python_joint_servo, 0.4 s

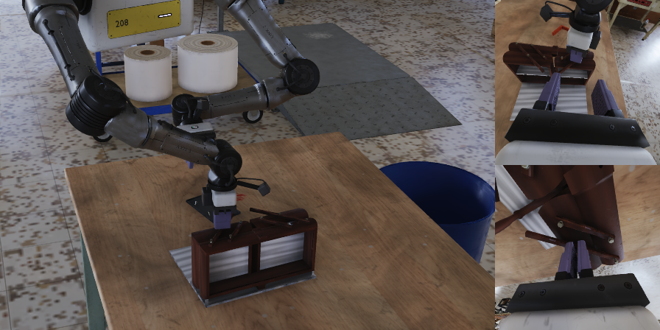R joints 67 11 -113 80 69 -61 -166, 459 -10 183, 0 0 -100, 91 -42 0, 6. L joints 40 27 -116 123 -43 -93 -81, 301 36 274, 90 -25 -36, -27 -96 -1, 54. Torso joints 583. Base. Camera 1778 -906 1174, -71 52 -46, 58 81 2
right.servo_j([1.165, 0.198, -1.965, 1.404, 1.212, -1.068, -2.901])
right.gripper.move(0.006)
left.servo_j([0.697, 0.478, -2.023, 2.148, -0.753, -1.619, -1.417])
left.gripper.move(0.054)
torso.move(0.583)
base.move(0.000, 0.000, 0.000)

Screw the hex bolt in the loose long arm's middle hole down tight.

right.servo_j([1.128, 0.212, -1.909, 1.408, 1.171, -1.108, -2.527])
right.gripper.move(0.000)
